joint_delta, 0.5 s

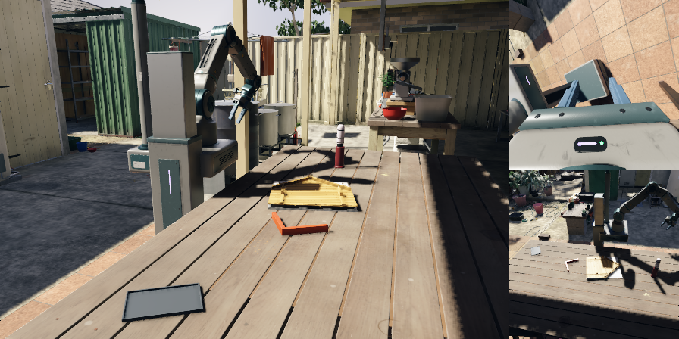R joints 3 39 -6 92 24 73 -88, 545 16 180, -30 38 -87, 86 -29 -42, 56. Torso joints 516. Base. Camera -1405 -669 451, 93 28 -25, 28 -96 -1

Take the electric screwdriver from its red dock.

R541455408549465484606500 B500500500
